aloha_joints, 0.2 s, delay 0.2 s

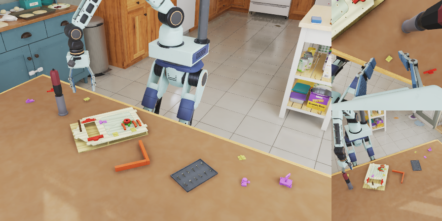R joints 27 41 2 98 -2 41 -65, 494 -224 92, -1 0 -100, 66 -75 -1, 80. Torso joints 355. Base. Camera 1351 789 773, -71 -44 -54, -53 85 0
[0.469, 0.724, 0.027, 1.714, -0.037, 0.709, -1.135, 0.58, 0.355, 0.000, 0.000, 0.000]

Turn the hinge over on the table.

[0.495, 0.728, 0.032, 1.709, -0.030, 0.705, -1.155, 0.58, 0.355, 0.000, 0.000, 0.000]
